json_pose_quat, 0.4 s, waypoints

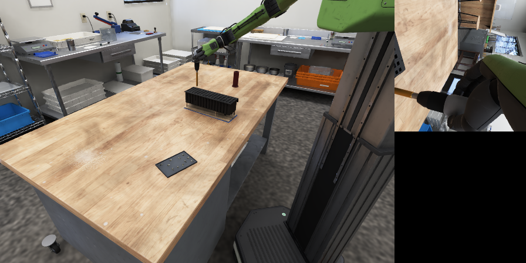R 360 -702 286, 66 -53 -53, 62 78 -1, 28, tips 15 23 124, 24 66 125, 6 65 125, -10 43 56. Base. Camera 558 554 606, -13 -83 -54, -99 16 0
{"arm": {"position": [0.360, -0.702, 0.286], "rotation": [0.457, 0.286, 0.826, -0.164], "gripper": 0.028, "thumb": [0.015, 0.023, 0.124], "index": [0.024, 0.066, 0.125], "middle": [0.006, 0.065, 0.125], "ring": [-0.010, 0.043, 0.056]}, "base": [0.000, 0.000, 0.000]}

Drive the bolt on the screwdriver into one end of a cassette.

{"arm": {"position": [0.359, -0.701, 0.282], "rotation": [0.454, 0.295, 0.823, -0.169], "gripper": 0.013, "thumb": [0.017, 0.043, 0.118], "index": [0.022, 0.055, 0.122], "middle": [0.006, 0.059, 0.123]}}
